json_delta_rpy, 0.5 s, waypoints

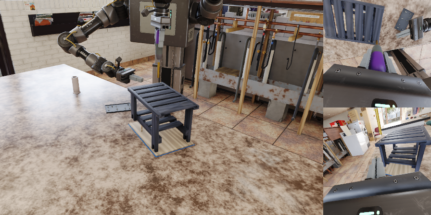R 367 2 185, 17 98 -9, 98 -17 -1, 2. L 418 120 395, 3 -3 -100, -71 -71 0, 33. Base. Camera 1478 518 624, -85 -30 -44, -35 94 3

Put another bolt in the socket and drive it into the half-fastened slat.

{"right": {"position": {"x": -0.4, "y": -0.6, "z": 0.0}, "rotation": {"roll": 0.1, "pitch": 0.0, "yaw": 0.0}, "grip": 0.00}, "left": {"position": {"x": -44.0, "y": -100.2, "z": -8.6}, "rotation": {"roll": 0.0, "pitch": 0.1, "yaw": 0.0}, "grip": 0.00}}
